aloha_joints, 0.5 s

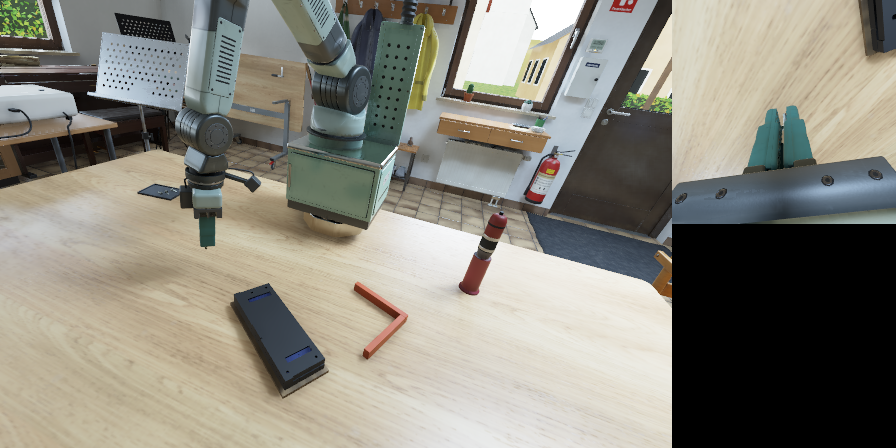R joints 15 44 -3 124 1 10 28, 377 -155 88, 4 -4 -100, 71 70 0, 8. Camera 804 249 458, -84 -25 -49, -35 93 12
[0.260, 0.762, -0.051, 2.162, 0.017, 0.170, 0.484, 0.09]

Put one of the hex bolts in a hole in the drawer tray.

[-0.497, 0.856, -0.463, 2.176, 0.367, 0.105, 0.980, 0.00]
